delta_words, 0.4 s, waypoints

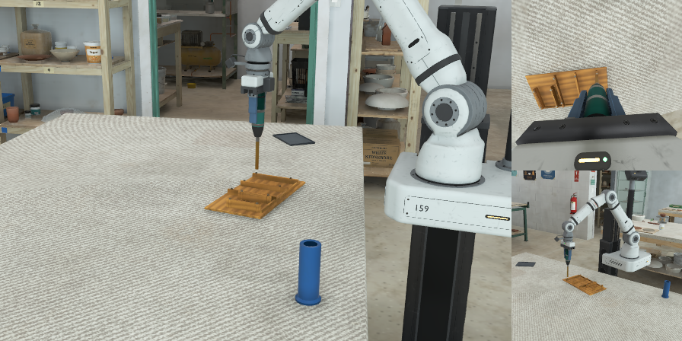R 8 389 1752, 0 100 0, 44 0 90, 35. Base. Camera 1335, 0 30 95, 100 -1 0

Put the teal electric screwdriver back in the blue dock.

R right 17 up 40 near 144 close 35 B500500500
